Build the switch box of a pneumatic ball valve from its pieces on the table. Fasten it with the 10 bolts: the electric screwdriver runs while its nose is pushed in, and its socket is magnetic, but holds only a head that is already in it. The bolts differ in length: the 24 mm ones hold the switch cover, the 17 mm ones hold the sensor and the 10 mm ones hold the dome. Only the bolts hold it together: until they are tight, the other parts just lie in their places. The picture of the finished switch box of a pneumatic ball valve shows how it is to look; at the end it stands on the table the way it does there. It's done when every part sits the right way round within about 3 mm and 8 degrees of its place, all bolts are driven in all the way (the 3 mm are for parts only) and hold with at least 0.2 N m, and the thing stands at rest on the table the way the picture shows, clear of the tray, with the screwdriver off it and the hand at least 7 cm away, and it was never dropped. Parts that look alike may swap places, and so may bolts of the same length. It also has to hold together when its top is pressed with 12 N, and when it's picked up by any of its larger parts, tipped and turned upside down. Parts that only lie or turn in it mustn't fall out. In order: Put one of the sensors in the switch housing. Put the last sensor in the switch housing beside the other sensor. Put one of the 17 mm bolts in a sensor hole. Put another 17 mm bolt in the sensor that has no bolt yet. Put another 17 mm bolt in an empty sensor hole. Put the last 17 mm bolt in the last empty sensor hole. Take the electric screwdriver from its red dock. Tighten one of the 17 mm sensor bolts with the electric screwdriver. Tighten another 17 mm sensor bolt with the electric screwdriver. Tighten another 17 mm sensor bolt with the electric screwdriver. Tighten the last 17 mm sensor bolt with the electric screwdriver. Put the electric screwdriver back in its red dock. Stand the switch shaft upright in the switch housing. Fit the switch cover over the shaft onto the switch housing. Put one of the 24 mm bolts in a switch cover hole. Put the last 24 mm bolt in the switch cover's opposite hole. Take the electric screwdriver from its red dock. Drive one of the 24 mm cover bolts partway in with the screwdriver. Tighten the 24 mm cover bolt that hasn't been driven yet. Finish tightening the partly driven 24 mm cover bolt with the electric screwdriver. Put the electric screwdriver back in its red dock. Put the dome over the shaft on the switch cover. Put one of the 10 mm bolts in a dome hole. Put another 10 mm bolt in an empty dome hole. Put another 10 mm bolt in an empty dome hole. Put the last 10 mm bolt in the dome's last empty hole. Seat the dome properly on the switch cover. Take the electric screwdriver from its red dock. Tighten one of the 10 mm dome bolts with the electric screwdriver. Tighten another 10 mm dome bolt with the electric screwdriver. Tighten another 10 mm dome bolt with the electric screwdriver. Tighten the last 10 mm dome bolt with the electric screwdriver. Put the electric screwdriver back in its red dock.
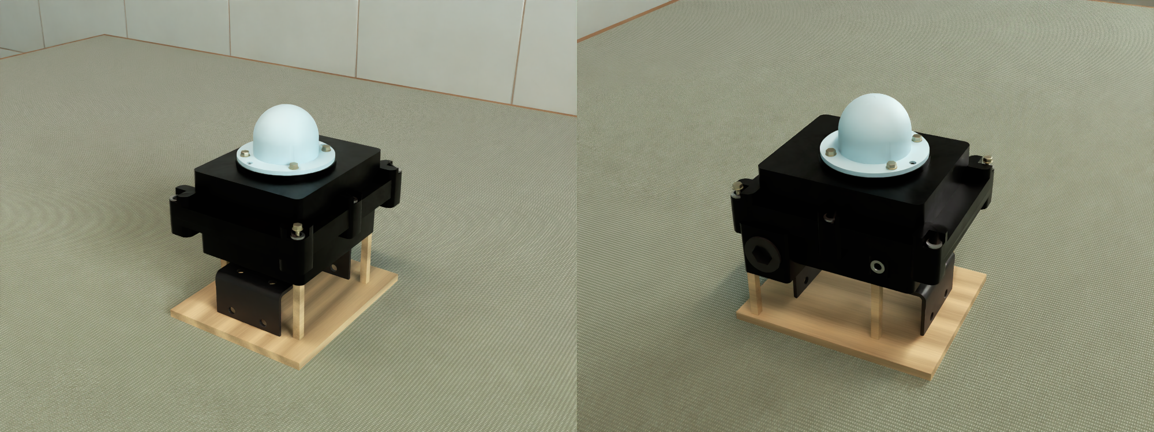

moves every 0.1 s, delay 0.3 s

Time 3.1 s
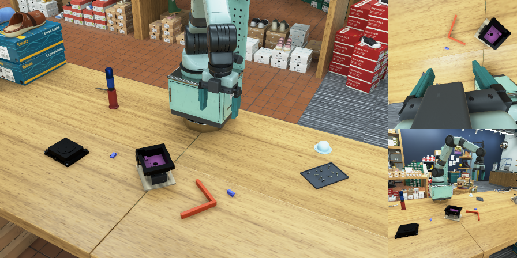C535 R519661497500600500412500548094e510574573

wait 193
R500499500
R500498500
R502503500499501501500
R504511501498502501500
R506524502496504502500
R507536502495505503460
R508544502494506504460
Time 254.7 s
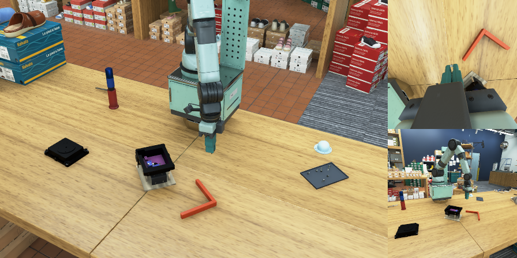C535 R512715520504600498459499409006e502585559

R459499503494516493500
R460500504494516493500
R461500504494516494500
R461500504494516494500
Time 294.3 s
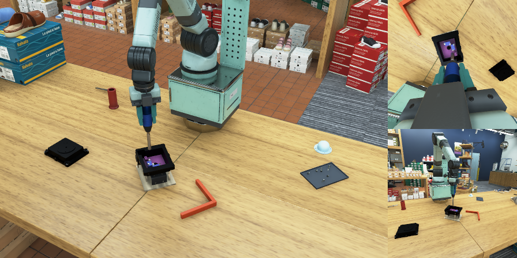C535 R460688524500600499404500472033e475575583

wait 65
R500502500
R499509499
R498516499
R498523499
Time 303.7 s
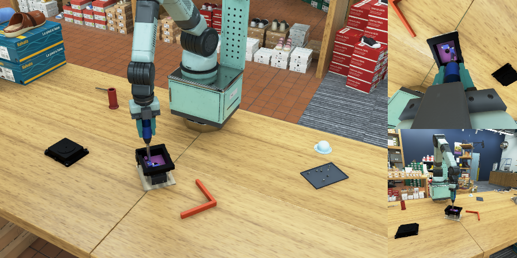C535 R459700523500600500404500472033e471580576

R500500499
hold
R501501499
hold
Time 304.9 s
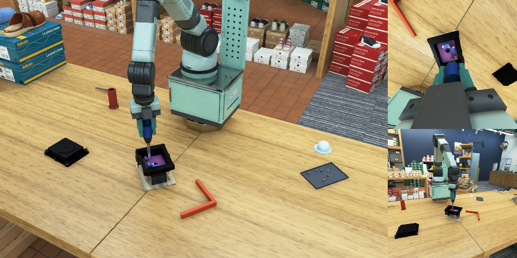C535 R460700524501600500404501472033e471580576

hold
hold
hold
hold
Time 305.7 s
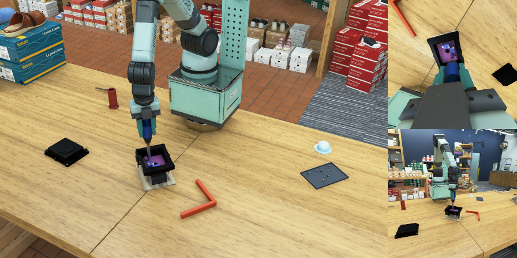C535 R459700523500600500404500472033e471580576

R501499501
R501500501
R501501500
R500502499
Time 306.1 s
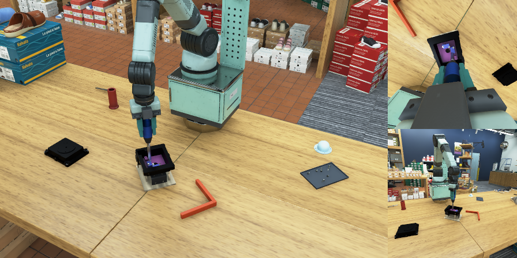C535 R460700524500600500404500472033e471580576

R500503499
hold
hold
hold
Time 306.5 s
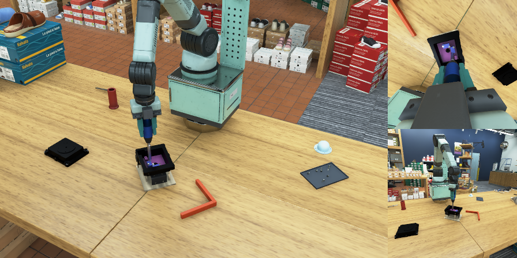C535 R460700524500600501404500472033e471580576

hold
hold
hold
hold
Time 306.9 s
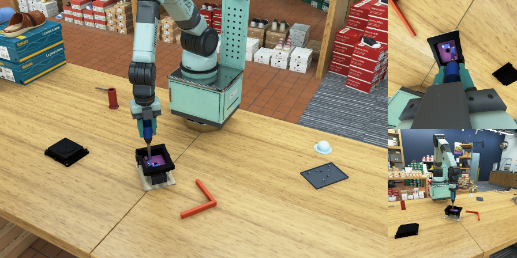C535 R460700524500600501404500472033e471580576

hold
hold
R500502500
hold
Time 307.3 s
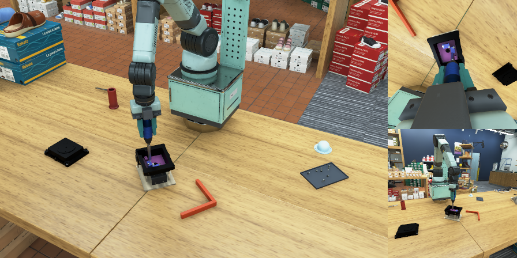C535 R460700524500600501404500472033e471580576

R500503500
hold
hold
hold
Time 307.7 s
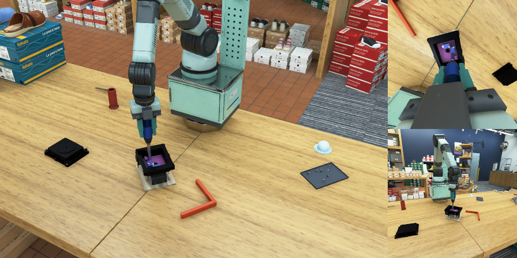C535 R460700524500600501404500472033e471580576

R501503500
hold
hold
R500502500
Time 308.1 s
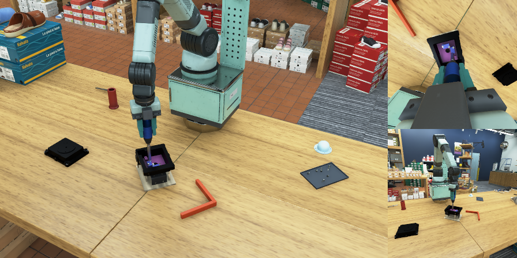C535 R460700524500600500404500472033e471580576

R500503500
hold
hold
hold
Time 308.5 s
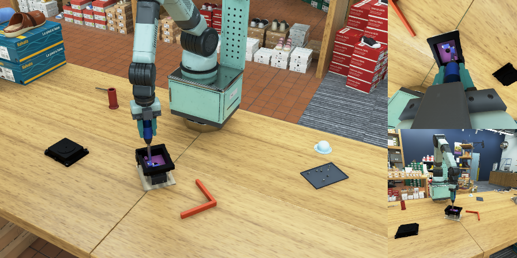C535 R460701524500600500404500472033e471580575

R500503500
hold
hold
R500503500
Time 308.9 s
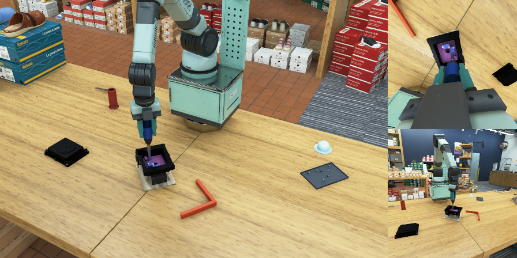C535 R460701524500600500404500472033e471580575

hold
hold
hold
hold
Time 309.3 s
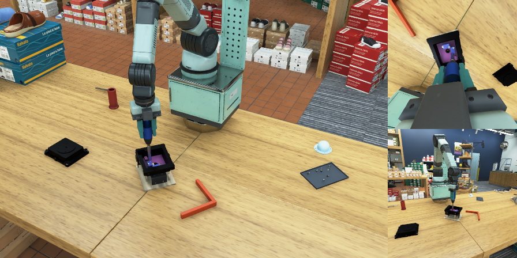C535 R460701524500600500404500472033e471581575

hold
hold
hold
hold
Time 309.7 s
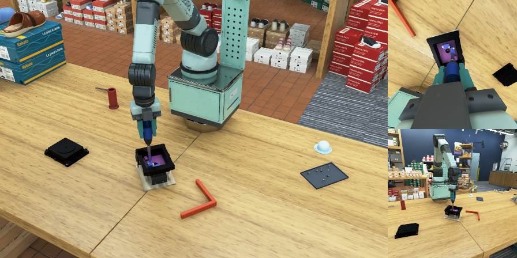C535 R460701524500600500404500472033e471581575

hold
hold
hold
R500503500
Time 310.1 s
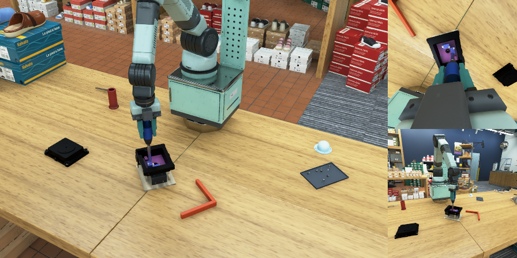C535 R460701524500600500404500472033e471581575

hold
hold
R500503500
hold
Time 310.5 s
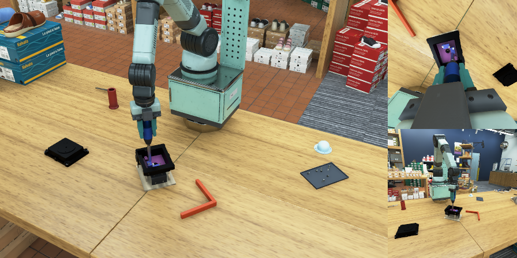C535 R460702524500600500404500472033e471581575

hold
hold
R501503500
hold
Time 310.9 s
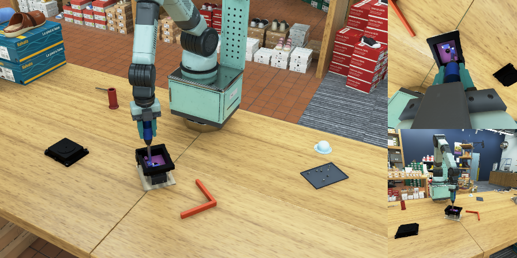C535 R460702524500600500404500472033e471581575

R500503500
hold
R500503500
hold
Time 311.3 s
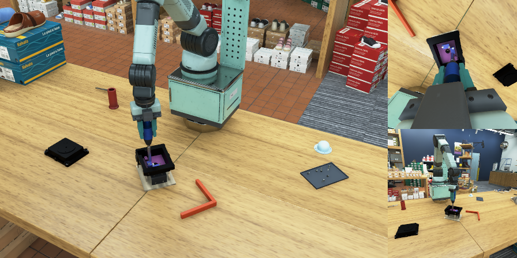C535 R460702524500600500404500472033e471581575

hold
R500503500
hold
hold
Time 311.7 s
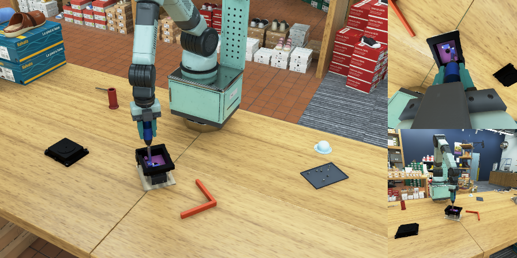C535 R460702524500600500404500472033e471581575

R501503500
hold
R500503500
R500503500
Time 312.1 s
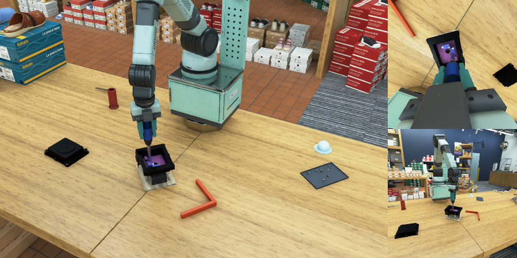C535 R460702524500600500404500472033e471581575

hold
hold
R500503500
hold
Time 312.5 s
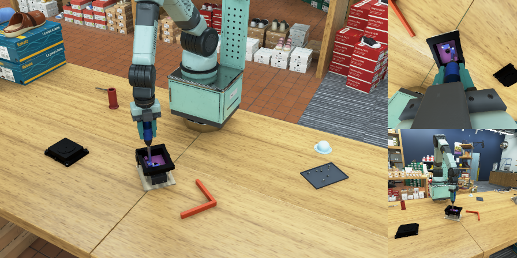C535 R460702524500600500404500472033e471581575

hold
R501503500
hold
R500503500
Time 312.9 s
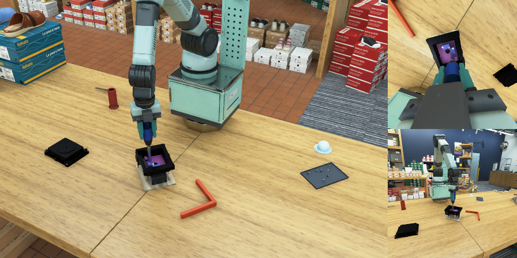C535 R460703524500600500404500472033e470581575

hold
hold
R500503500
hold
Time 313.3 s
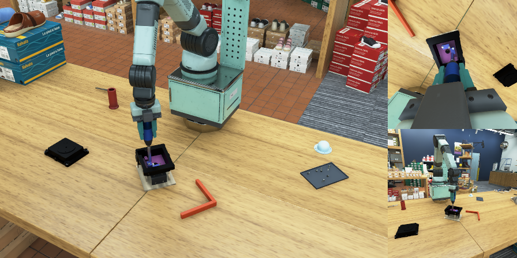C535 R460703524500600500404500472033e471581574

hold
hold
hold
R500504500
